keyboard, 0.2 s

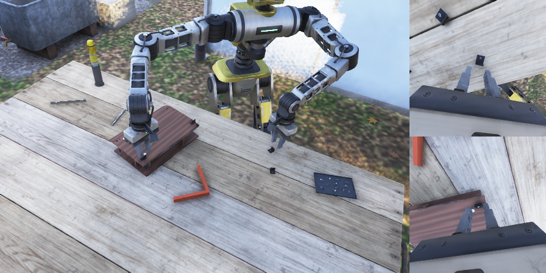R -170 798 730, 0 100 -1, -65 -1 -76, 26. L 349 877 879, 0 100 0, -50 0 86, 30. Base. Camera 921, 4 70 71, 100 -6 0

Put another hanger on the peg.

L> a1 f2
